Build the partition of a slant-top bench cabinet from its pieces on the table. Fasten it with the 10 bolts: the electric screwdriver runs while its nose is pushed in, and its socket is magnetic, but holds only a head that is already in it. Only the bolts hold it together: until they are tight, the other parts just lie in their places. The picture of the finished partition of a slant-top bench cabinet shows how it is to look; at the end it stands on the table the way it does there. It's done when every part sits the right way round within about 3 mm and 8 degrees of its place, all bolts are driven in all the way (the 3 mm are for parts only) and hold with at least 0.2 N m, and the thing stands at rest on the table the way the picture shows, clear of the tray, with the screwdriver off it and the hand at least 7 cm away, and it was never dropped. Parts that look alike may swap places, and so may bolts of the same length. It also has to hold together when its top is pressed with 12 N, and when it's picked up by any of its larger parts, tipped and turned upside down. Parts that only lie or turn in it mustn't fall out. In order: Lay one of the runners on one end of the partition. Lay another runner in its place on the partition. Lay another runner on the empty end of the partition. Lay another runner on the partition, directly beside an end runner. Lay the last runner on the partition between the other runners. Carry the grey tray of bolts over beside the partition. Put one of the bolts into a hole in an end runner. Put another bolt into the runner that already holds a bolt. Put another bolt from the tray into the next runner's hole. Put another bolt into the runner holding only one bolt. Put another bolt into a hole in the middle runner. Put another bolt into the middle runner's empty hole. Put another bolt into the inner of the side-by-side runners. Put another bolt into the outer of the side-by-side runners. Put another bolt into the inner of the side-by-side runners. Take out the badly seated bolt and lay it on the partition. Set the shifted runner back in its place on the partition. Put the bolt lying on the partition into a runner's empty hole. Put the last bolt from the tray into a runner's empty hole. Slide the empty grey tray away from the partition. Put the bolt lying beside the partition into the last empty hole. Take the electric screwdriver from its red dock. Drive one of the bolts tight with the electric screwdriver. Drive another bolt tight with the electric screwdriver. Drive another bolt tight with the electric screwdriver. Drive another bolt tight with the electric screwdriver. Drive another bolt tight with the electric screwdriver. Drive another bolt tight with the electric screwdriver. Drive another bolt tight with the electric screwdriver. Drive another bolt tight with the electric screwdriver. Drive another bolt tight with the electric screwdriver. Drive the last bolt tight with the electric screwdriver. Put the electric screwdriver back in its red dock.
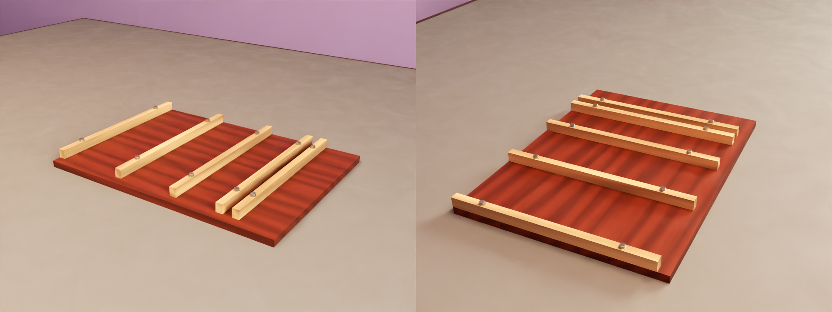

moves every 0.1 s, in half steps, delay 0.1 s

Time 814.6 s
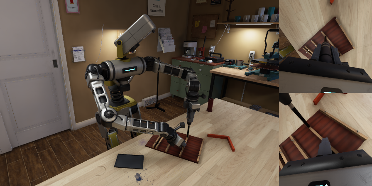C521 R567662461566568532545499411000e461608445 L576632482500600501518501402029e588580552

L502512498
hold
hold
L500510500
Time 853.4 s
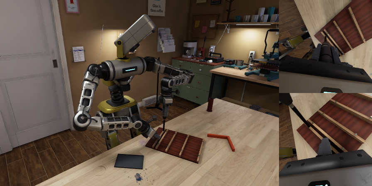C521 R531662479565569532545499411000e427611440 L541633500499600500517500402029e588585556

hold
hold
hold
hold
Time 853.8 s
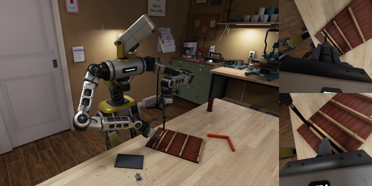C521 R531662479565569532545499411000e427611440 L541633500499600500517500402029e588585556

hold
hold
hold
hold
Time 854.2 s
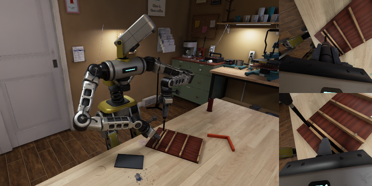C521 R531662479565569532545499411000e427611440 L541633500499600500517500402029e588585556

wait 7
L502506500
L502500500
L502488498
L502472498
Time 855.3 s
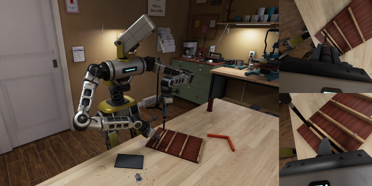C521 R531662479565569532545499411000e427611440 L541632500499600500517500402029e588585556

R494520499 L508454498
R494518499 L519444502500496500500
R494510499 L534442510500490500500
R494496499e502490491 L552440514500486500500
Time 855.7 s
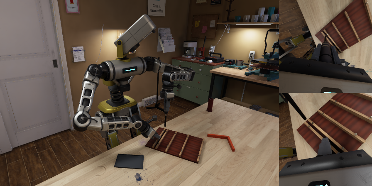C521 R531662479565569532545499411000e427611440 L544622501499600500520500402029e589581556

R497476496 L567440518502484500500e513450548
R501452496 L576438514502480500500e512440551
R492442491497500505500 L577440509500480498500
R480442479496500511500 L573446508500482498500
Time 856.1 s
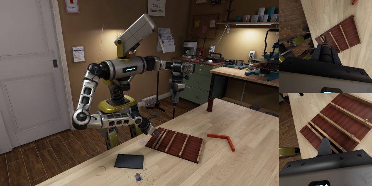C521 R530655479563571531545500411000e427607438 L559609504499600500533500406029e591571565

R466442464493500516514 L561456509500486500500
R452442452490498522510 L542470508500490500500e500474522
R443442446487498527504e482444469 L523484504500494498500
R440446440487500527500 L511494502e499486506
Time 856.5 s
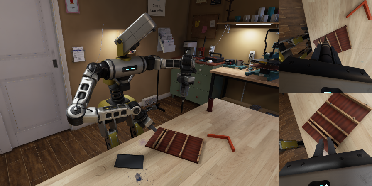C521 R521641470553581527545500411014e424597433 L570600506499600500542500409029e592565572

R439448438487500527511e479450478 L502500500
R439442438485500527500 Le500490502
R438446441485500529500e485454485
R441440438487500529500 Le500492502
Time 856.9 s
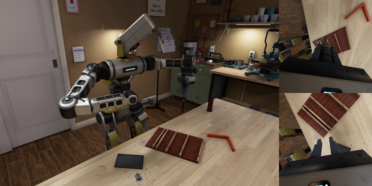C521 R508629457535592517545499411025e420585428 L571600506500600499542499409029e592564572

R437444439488498531500e488458492
R436438435485498529500
R435444439487500527500
R445446446488500525500
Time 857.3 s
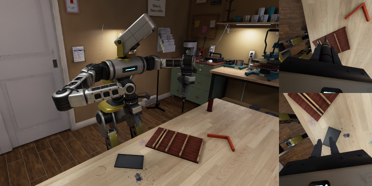C521 R492615442513599506545500411025e415573426 L571600506500600500542500409029e592564572

R455456458490500522500
R470468469493500516500
R482482481496500509500
R492494491497500505500
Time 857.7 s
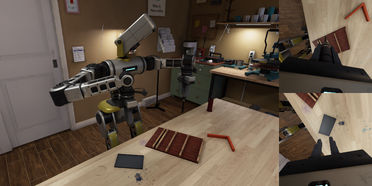C521 R486608435501600501545500411025e415569426 L571600506500600500542500409029e592564572

hold
R502500500
hold
hold
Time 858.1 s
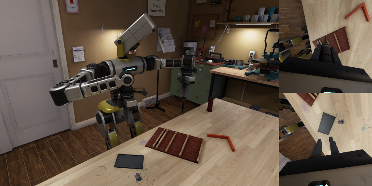C521 R485607435500600500545500411025e415569426 L571600506500600500542500409029e592564572

R498500498 L500498498 B500500494
R487500498500504500500 L496498489500502500500 B500500480
R469500496500508500500 L488498470500508500500 B500500462
R452502494500512500500 L480498455500512500500 B500500448
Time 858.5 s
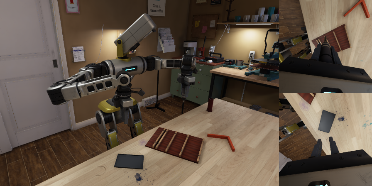C521 R479607434500600500540500408025e411568427 L569600500500600499537500407029e593564568

R450502496502512500500 L476498456500512500500 B500500441
R465500500502510499500 L481498470500510500500 B500500441
R486500503500504500500 B500500449
R509500501498498501500 L507500506500498500500 B500500463
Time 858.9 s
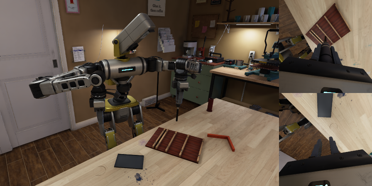C521 R451607434500600500516500401025e383568443 L554600476500600500512500401029e593564537

R531500497500492500500 L522500525500492500500 B500500481
R548500493501488502500 L530498539498488501500
R548500494501488502500 L530498539498488501500
R534500497500492500500 L520500528500490500500
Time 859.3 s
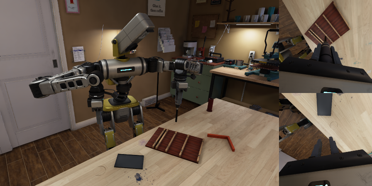C521 R453608434500600501517501401025e382569446 L556600477500600499514499401029e594564533

R514500497499496498500 L509500513
R504500498 L503498505
hold
hold
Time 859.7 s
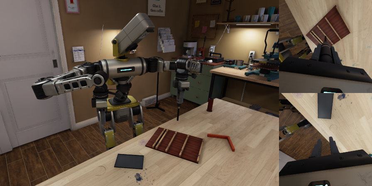C521 R456608433500600500520500402025e386569443 L558600480500600500517500401029e595564539

hold
R500500500
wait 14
R513506503501498497500
R528514506504496494496
R550528511508494489500
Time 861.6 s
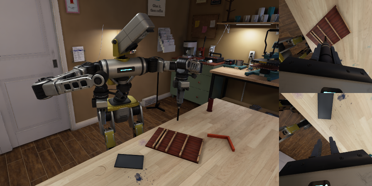C521 R458608434502600501521500402025e388570443 L558600480500600500517500401029e595564539

R570540515510494484493
R584548517511492481500
R593550517512490479495
R598552519511490477500
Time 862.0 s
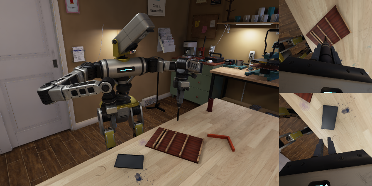C521 R471616437512599508526505403015e394575440 L558600480500600500517500401029e595564539

R599554520511490477497
R596552519510490475500
R594550519510490475495 L498500501500502500500
R594548519508490476500 L489506496500510500500
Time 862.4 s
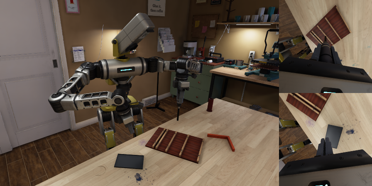C521 R492627441527595518534508406003e406584439 L558600480500600500517500401029e595564539

R595548520508490476500 L479516490500522500500
R596550522508490476500 L463530483500542500500
R595552520507492474500 L447542475500558500500
R595550520507492474500 L436548469500570500500
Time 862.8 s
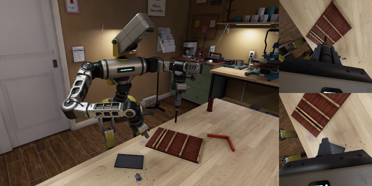C521 R516640446543586528544508410000e422596442 L552605477500600500493500400029e593567532

R596546522507492474500 L430550467500578500500
R596544522507492474500 L427552469500582500500
R591544522507492474500 L429552473500580500500
R581542516506494477500 L434548475501574502500
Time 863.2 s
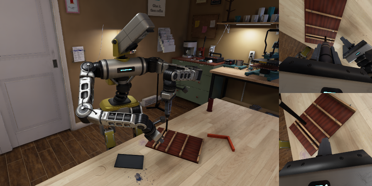C521 R536650451556575536550504414000e438605449 L536617470500600500439500421029e586573518

R570536510506496479500 L445542478501566502500
R553526508504498485500 L461528484500548500500
R535518507502498490500 L474516488498530501500
R518508505 L486506494498516501500
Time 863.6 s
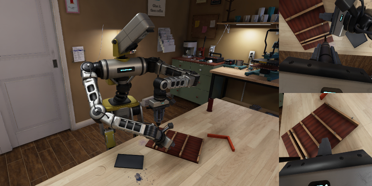C521 R549657453563566541553501415000e447608455 L526625466500600501412501452029e581576512

R505504502499500498500
L500498500
hold
hold
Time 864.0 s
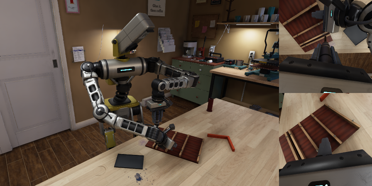C521 R551658454565564541554500416000e450608457 L525626465500600500409500458029e580577510

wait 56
R498498496
R497494490
R497494484
R494502483
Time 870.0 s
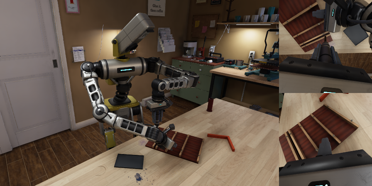C521 R551657452565564541554500416000e450608456 L525626465500600500409500458029e580577510

R496514487
R498524492
R499528498
R498526501499500498500
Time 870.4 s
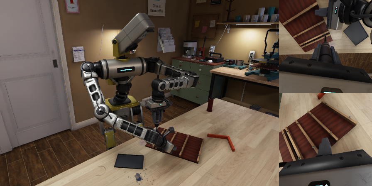C521 R550661450564564541554500416000e451608457 L525626465500600500409500458029e580577510

R498522501
R498518501
R498516501
R496518500
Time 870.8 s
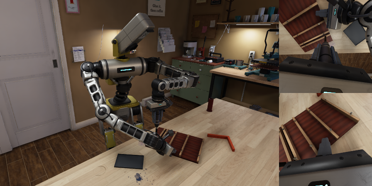C521 R550664450566563541554499416000e453609459 L525626465500600500409500458029e580577510

R495522498
R493524499 L502500499
R493524499
hold
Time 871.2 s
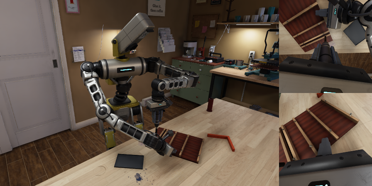C521 R550664450567562542554499416000e453609459 L525626465500600500409500458029e581577511

hold
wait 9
L500504500
L499508503
L498512505
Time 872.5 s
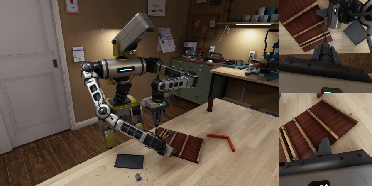C521 R550664450567562542554499416000e453609459 L524627466500600500409500458029e581577511

L499514507
L500514504
L501512502
L502508499
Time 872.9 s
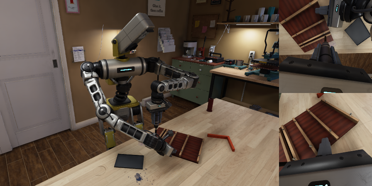C521 R550664450567562542554499416000e453609459 L524629467500600500409500458029e581578511

L501506497
L501508497
L500510500
L502512499
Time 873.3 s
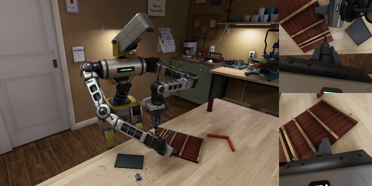C521 R550664450567562542554499416000e453609459 L524631467500600500409500458029e581579511

L502514499
L502514499
hold
hold
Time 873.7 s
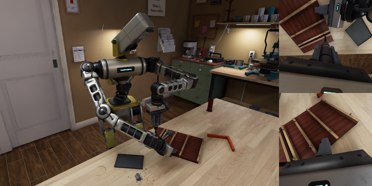C521 R550664450567562541554498416000e453609459 L524631467500600500409500458029e581579512

hold
hold
hold
hold
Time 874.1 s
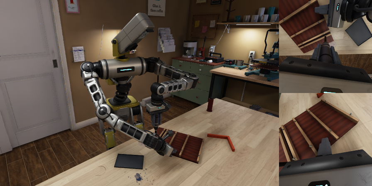C521 R550664450567562541554498416000e453609459 L524632467500600500409500458029e581580511

hold
hold
L502510499
hold
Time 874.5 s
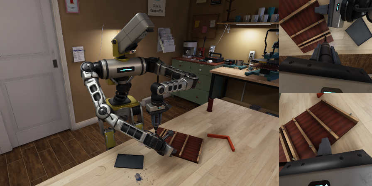C521 R550664450567562541554498416000e453609459 L524632467500600500409500458029e580580512

hold
L502510499
hold
hold
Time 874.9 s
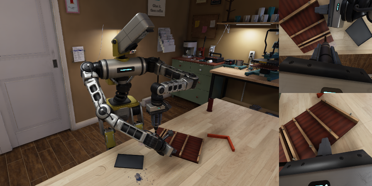C521 R550664450567562541554498416000e453609459 L524632467500600500409500458029e580580512

hold
hold
hold
L502510499
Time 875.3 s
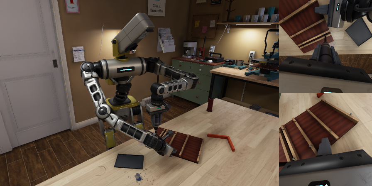C521 R550664450567562541554499416000e453609459 L524632467500600500409500458029e580580512

hold
L502512499
hold
hold
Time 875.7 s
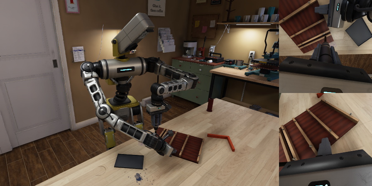C521 R550664450567562541554498416000e453609459 L524632467500600500409500458029e580580512

hold
hold
L500510500
hold
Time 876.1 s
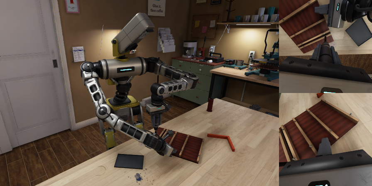C521 R550664450567562541554499416000e453609459 L524632467500600500409500458029e580580512

L502512499
hold
L502510499
hold
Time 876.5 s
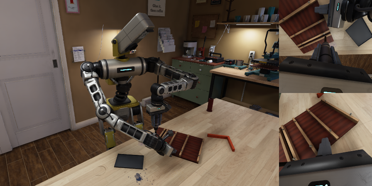C521 R550664450567562541554498416000e453609459 L524632467500600500409500458029e580580512

L501510497
hold
L502510499
L502510499500500500500
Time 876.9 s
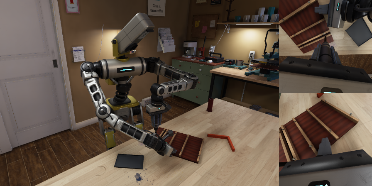C521 R550664450567562541554499416000e453609459 L524633467500600500409500458029e580580511

hold
hold
L502512499
hold
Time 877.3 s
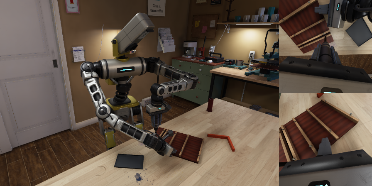C521 R550664450567562541554498416000e453609459 L524633467500600500409500458029e580580511

L503510501
hold
hold
hold
